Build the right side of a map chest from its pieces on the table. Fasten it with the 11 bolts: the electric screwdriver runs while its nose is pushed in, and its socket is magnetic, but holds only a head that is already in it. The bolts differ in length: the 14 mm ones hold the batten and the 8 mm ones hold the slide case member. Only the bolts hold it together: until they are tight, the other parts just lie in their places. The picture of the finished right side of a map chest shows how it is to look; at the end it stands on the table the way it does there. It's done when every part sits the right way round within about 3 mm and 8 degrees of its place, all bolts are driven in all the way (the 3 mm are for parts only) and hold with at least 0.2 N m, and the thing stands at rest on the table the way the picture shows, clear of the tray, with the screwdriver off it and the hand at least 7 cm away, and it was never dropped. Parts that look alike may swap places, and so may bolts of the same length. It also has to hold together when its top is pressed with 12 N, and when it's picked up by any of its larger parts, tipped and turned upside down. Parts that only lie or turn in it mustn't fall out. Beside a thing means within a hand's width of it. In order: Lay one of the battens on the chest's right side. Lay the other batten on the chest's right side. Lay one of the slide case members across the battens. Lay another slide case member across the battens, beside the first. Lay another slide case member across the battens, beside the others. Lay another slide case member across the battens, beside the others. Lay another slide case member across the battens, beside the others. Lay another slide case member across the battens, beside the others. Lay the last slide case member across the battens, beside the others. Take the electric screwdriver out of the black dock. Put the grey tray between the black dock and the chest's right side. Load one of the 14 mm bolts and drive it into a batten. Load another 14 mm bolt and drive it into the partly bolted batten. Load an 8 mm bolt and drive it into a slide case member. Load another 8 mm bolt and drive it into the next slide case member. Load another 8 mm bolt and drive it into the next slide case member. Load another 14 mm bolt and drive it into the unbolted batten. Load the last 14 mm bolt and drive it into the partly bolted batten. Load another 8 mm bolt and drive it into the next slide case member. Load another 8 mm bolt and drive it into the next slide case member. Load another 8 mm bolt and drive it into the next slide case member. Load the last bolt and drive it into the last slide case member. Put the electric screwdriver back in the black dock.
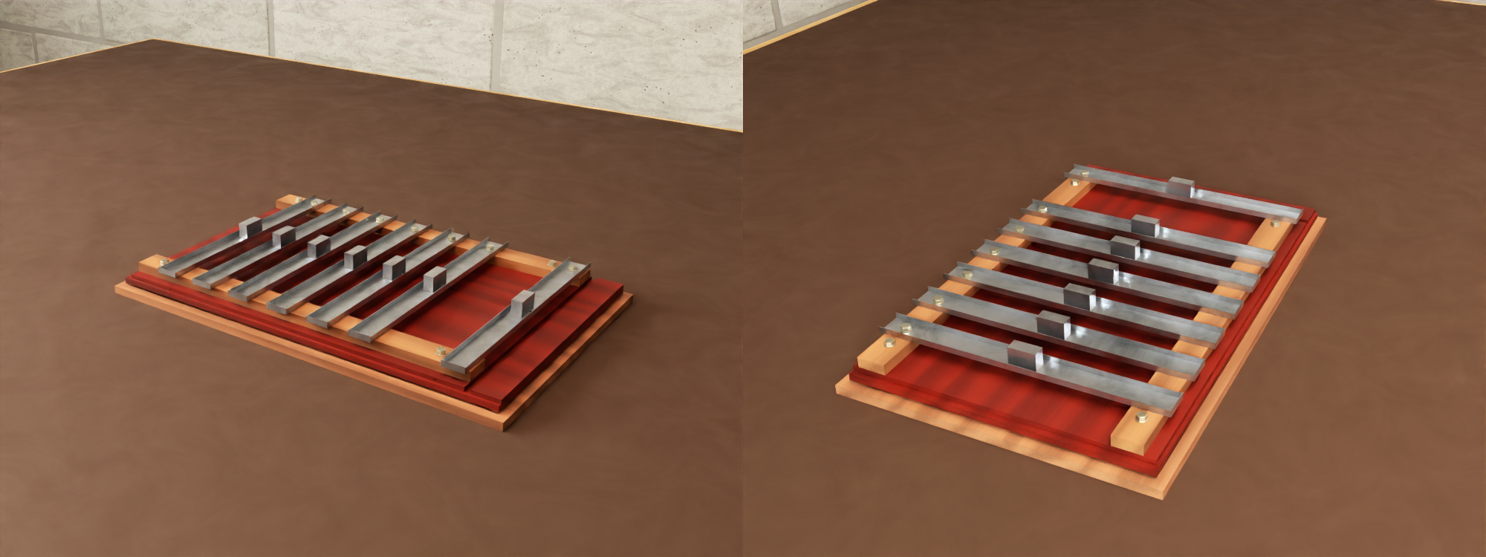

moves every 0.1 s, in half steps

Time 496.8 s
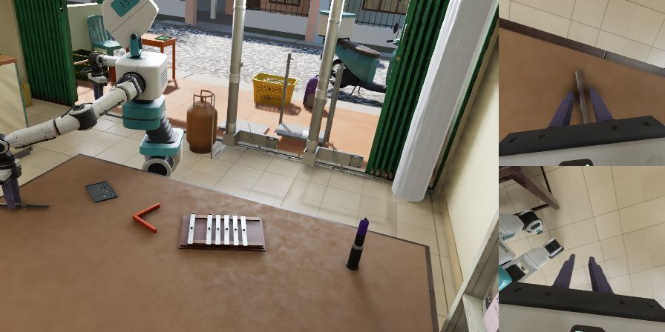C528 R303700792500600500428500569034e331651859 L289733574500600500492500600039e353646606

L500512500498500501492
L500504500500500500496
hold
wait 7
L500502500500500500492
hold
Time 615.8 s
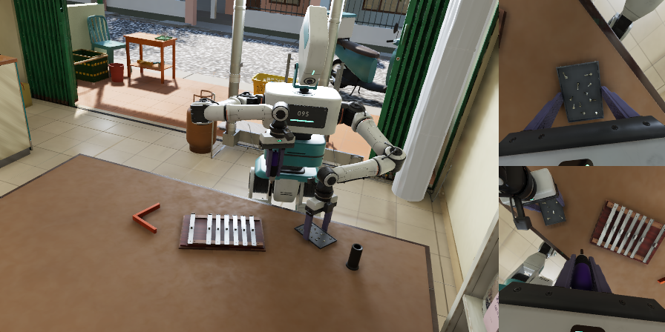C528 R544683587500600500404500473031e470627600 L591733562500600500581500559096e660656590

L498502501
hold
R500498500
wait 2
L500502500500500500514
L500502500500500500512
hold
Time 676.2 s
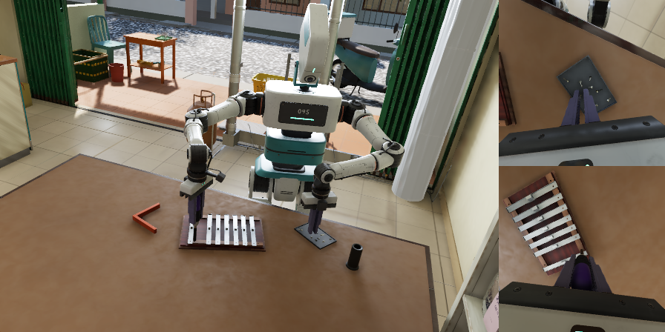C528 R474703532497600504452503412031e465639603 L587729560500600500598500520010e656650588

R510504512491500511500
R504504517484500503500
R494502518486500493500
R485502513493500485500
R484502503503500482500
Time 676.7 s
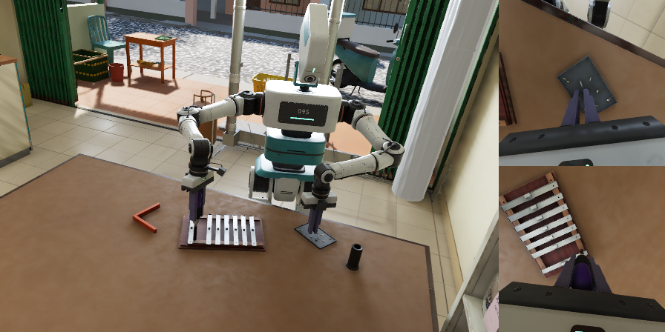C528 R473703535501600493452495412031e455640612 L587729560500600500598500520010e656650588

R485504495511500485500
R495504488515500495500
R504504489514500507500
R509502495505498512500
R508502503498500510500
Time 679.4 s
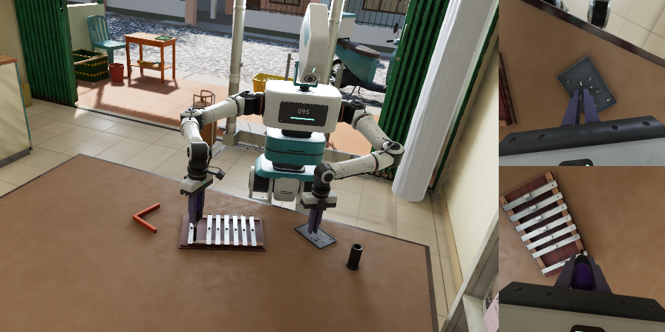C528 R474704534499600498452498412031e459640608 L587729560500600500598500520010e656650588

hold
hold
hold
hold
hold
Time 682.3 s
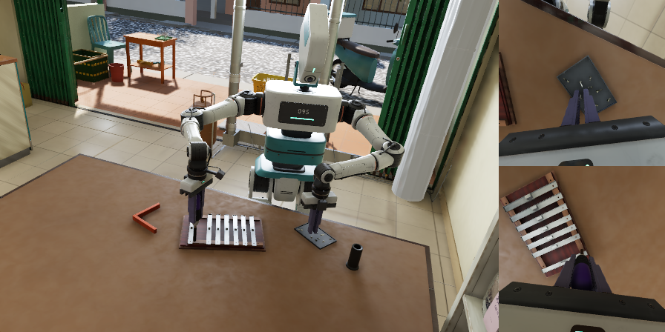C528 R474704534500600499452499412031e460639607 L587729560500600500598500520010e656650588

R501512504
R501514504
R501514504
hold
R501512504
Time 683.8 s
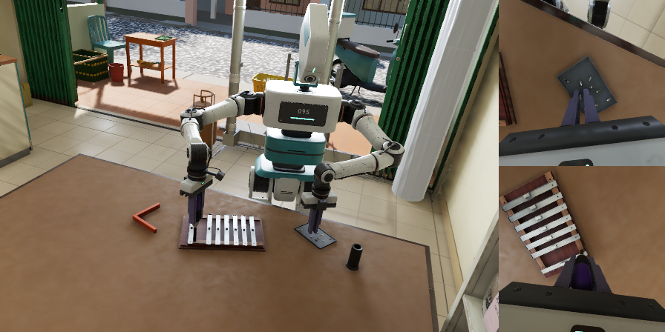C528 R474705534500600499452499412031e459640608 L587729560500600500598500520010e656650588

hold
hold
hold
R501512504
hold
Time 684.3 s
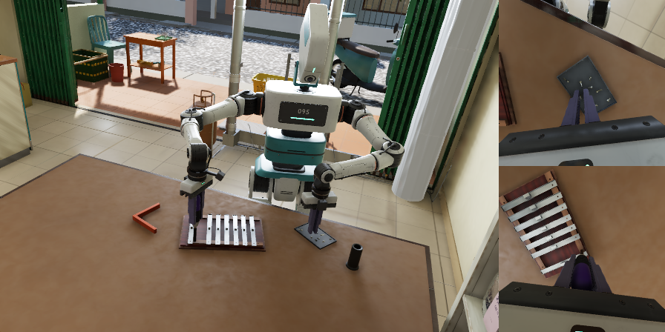C528 R474705534500600498452498412031e459640608 L587729560500600500598500520010e656650588

hold
hold
hold
hold
hold
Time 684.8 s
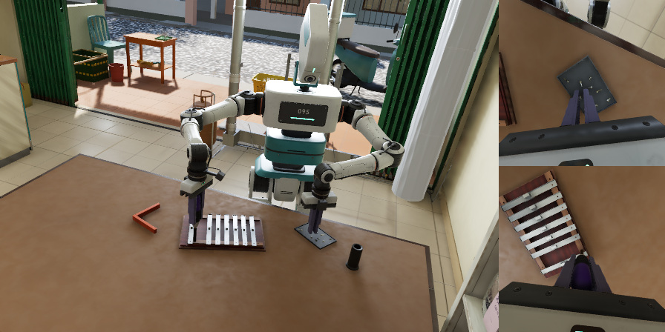C528 R474705534500600498452498412031e459640608 L587729560500600500598500520010e656650588

R501512504
hold
hold
hold
hold
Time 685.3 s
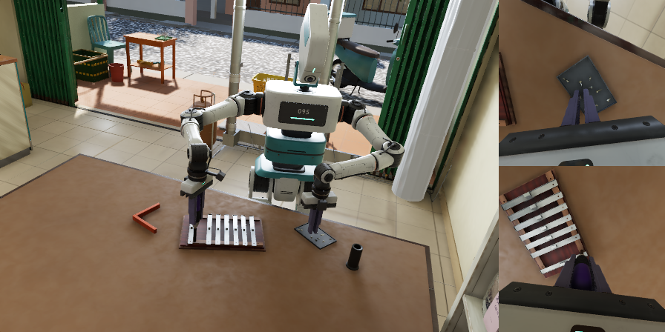C528 R474705534499600499453498412030e459640608 L587729560500600500598500520010e656650588

hold
hold
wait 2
R500508503
R499500498
R500494497
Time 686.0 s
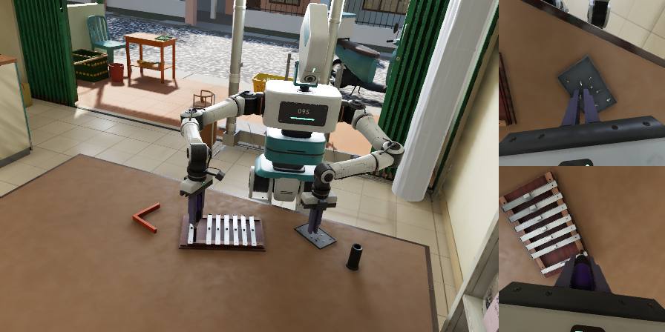C528 R474705533500600499452499412030e460640607 L587729560500600500598500520010e656650588

R499496498
R498498504493500501500
R496498517479500500500
R495500525467500499500
R494502529463502497500
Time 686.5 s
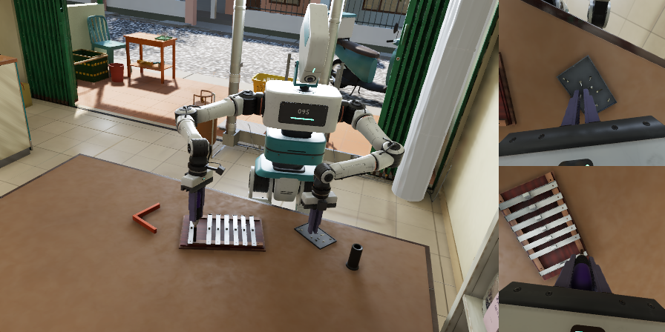C528 R474705537501599485452487413030e451641618 L587729560500600500598500520010e656650588

R495502528465502499500
R495504525467500499500
R497500518476500500500
R499492511
R500482506498500501500
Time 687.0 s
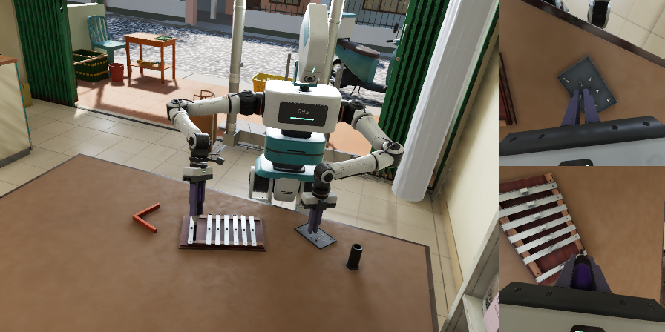C528 R473705543502592461452467419030e440641637 L587729560500600500598500520010e656650588

R501472504
R500464503
R501458502
R500462500
R500480500
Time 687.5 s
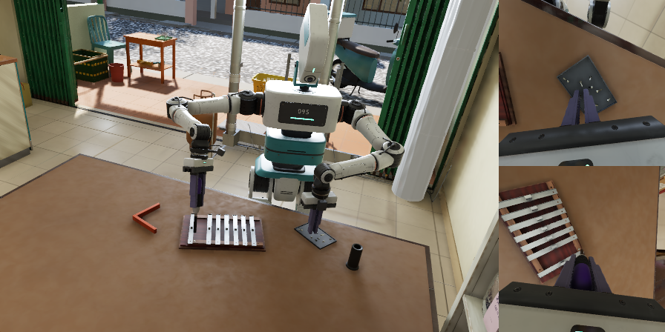C528 R473696544502592461452466419030e440639638 L587729560500600500598500520010e656650588

hold
hold
hold
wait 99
L498502507
L496504514
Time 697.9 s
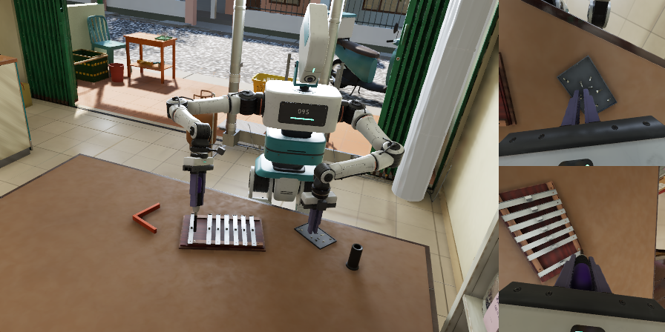C528 R473696543502592461452466419030e440639637 L587729561500600500598500520010e656650588

L497510515
L498514513
L499514508
L500514503
L500510500
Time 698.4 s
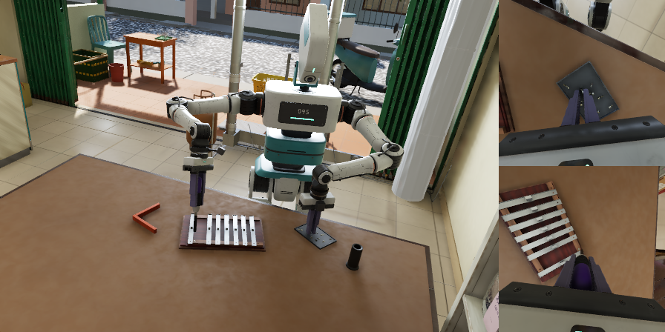C528 R473696544502592461452466419030e440639637 L586733564500600500598500520010e656652589

hold
hold
L500500500500498500497
hold
hold
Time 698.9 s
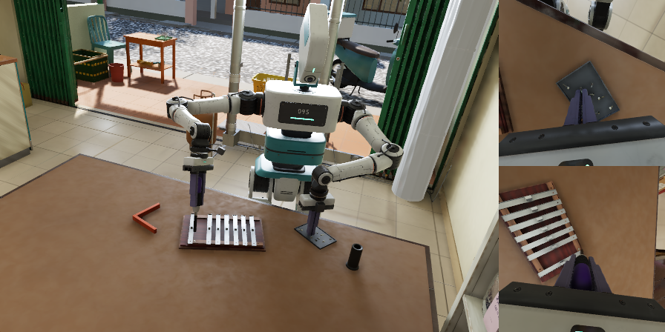C528 R473696544502592461452466419030e440639637 L586733563500600500598500521004e656652589

L500500500500500500497
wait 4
L500500500500500500508
hold
hold
hold
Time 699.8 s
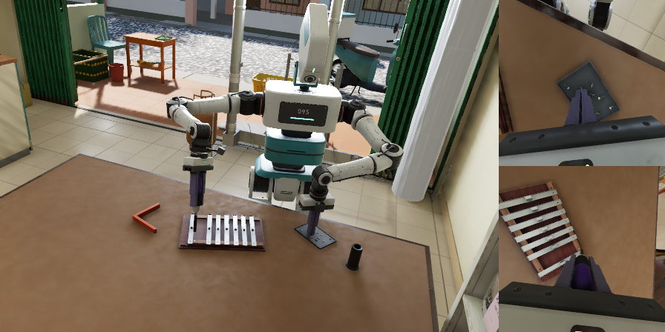C528 R473696544502592461452466419030e440639637 L586733563500600500598500521002e656652588

hold
hold
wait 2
L501500502500500500490
R501484502 L501488502
R508464503500502497500 L500472500
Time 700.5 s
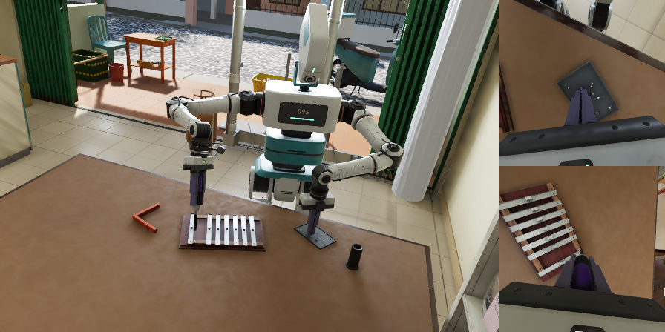C528 R473694544502592461452467419030e440639637 L586732564500600500598500521002e656652588

R538462510505512488500 L500456500501496504500
R575474517513524478500 L498446501502488509500
R602482523516530473500e517494461 L494456500503474516500
R609484528518532471500 L490476498504462526500
R607488529519532470500 L489492499506456529500
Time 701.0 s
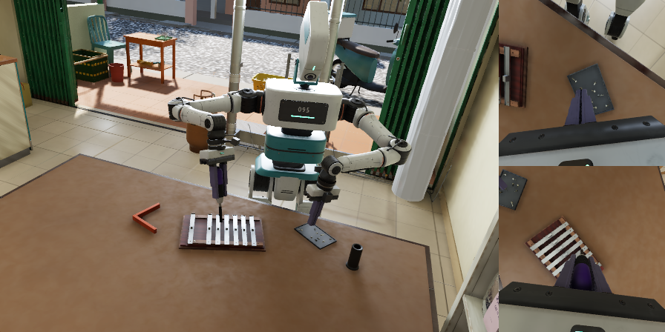C528 R496688549514595471428490431030e443637630 L585721563485599501590514542002e663648591

R606492527522534470500 L489496499511454531500
R605490526523534472500e523500459 L486492496512456532500
R604488529523534475500 L487494498513458531500
R607486529523534475500 L489494499516458531500
R608484530526534475500 L490492498519458531500
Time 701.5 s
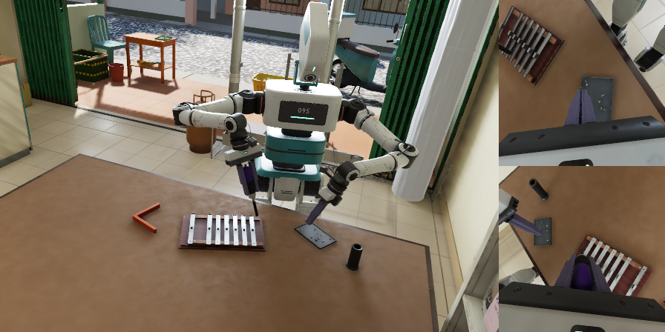C528 R526685557531594484411523460030e450638618 L581720563456590501558527577002e675654598

R609486528527532476500 L490492498521460530500
R607488526527532476500e536502459 L490492498523462530500
R605492523528532478500 L492492499526462530500
R601492521530530479500 L492490499529464530500
R585506516524522485500 L490490498528468529500
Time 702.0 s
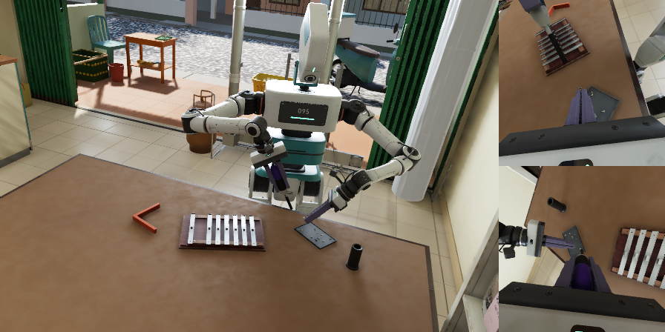C528 R555683563547588498412547495030e461640606 L579717562432574502519516597002e683661607

R563522512513514491500 L490492498528472526500
R539530506506508495500 L493494498524478522500
R521526503 L496494498517484517500
R508516501 L497496500511490509500
hold
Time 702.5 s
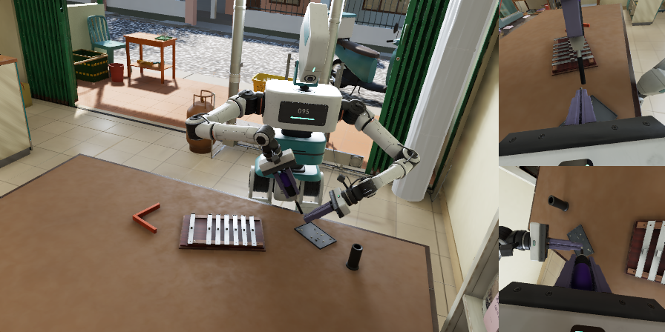C528 R563689564550587499413550502030e466644603 L577716562422562502502500600002e685666612

L500500500
L500500500500500500500
L500500500
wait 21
R502498499
R502500493
R504502489
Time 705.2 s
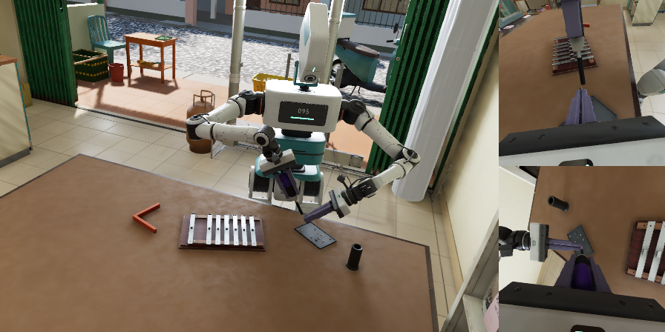C528 R563689563550587499413550502030e466644603 L577716562422562502502500600002e685666612

R505504490
R506504495
R505504496
R503504497494490500500
R503504497484472500500
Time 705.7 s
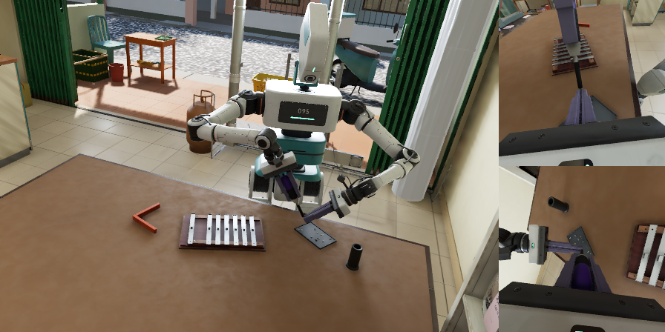C528 R564691562550587499413550498030e468645602 L578716562422562502502500600002e685666612

R503502500476458500500
R501502502473452500500
R500502503473452500500
R498500504472454501500
R501500504472454501500
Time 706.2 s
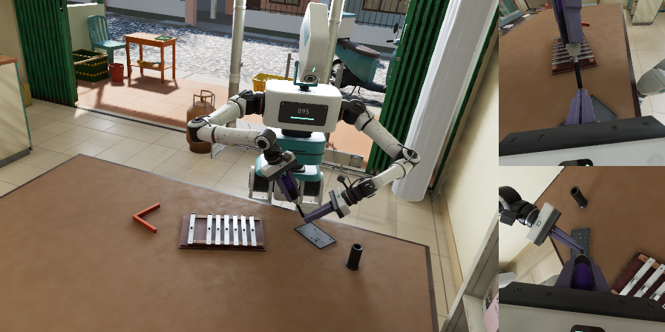C528 R564691562550587499422544455030e468646602 L578716562422563502502500600002e685666612

R504498502473452500500
R506498500474452501500
R506498500473452500500
R504498499473452500500
R500500497473454500500
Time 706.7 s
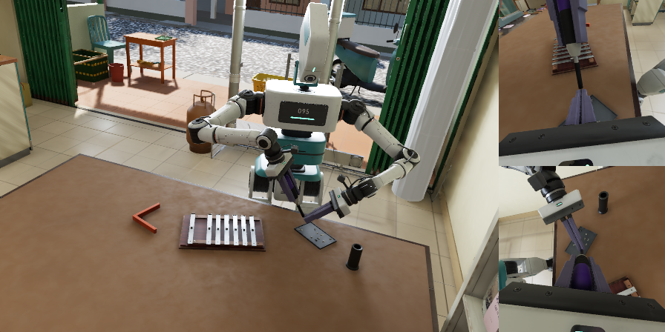C528 R565691562549587499456524414030e469647601 L578716562422563501502500600001e685666612

R500502497477462498500
R500502500
R501500502504510499500
R501500502523542499500e497492500
R502502499537564500500
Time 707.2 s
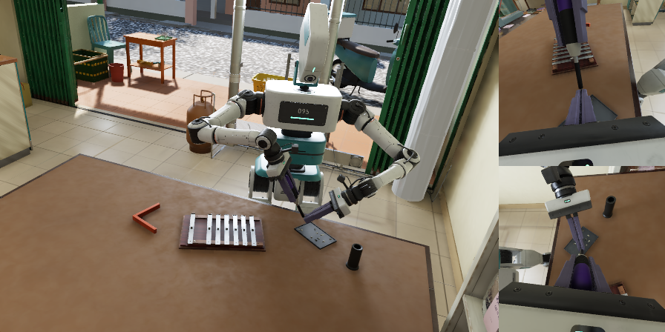C528 R564691562550587499459523412030e468647601 L578716562422563502502500600002e685666612

R502500499540572500500
R502500499540572500500
R502500499541572499500
R500500500541572499500
R500498500541572499500
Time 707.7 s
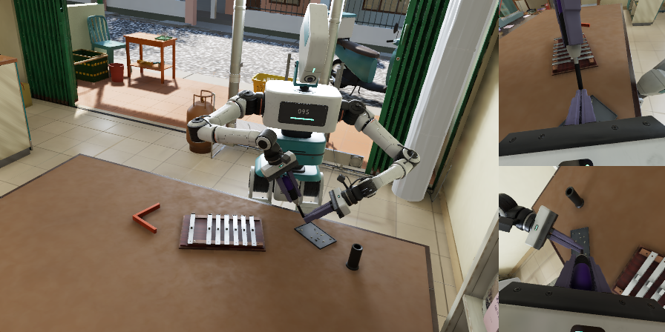C528 R565691562550587499417547471030e468646601 L578716562422563502502500600002e685666612

R500498500531554499500
R500498500508516501500
R501498502494490500500
R500496500
R497496500
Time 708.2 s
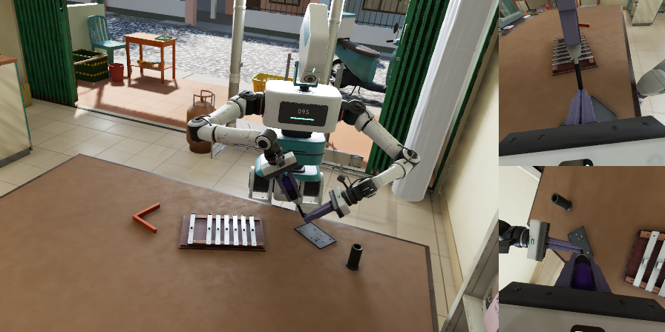C528 R564691562550587499413549491030e468646601 L577716562422562502502500600001e685666612

hold
hold
R500496500
hold
hold
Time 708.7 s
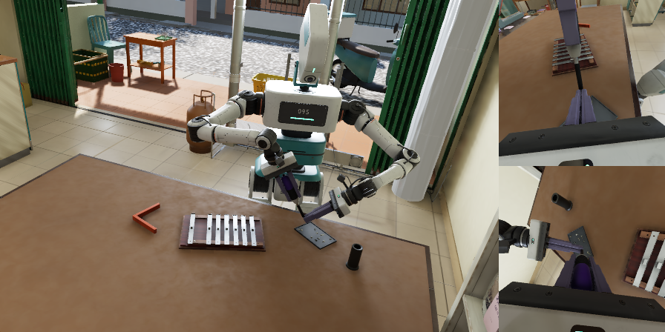C528 R564691562550587499414549491030e468646601 L577716562422562502502500600002e685666612

hold
R501500502
R503502500
R503502500
hold
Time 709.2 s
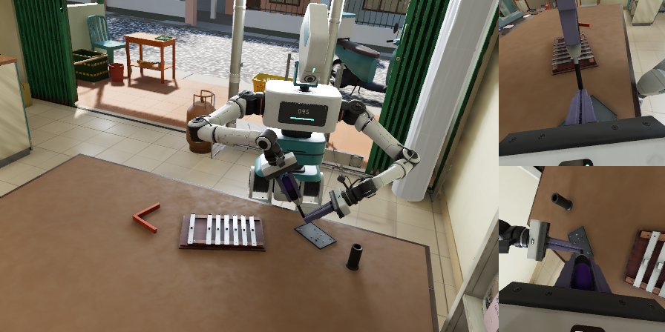C528 R565692562550587500414549491030e468646601 L578716562422562502502500600002e685666612

hold
hold
hold
L497498500498500501515
L497498500498500501510
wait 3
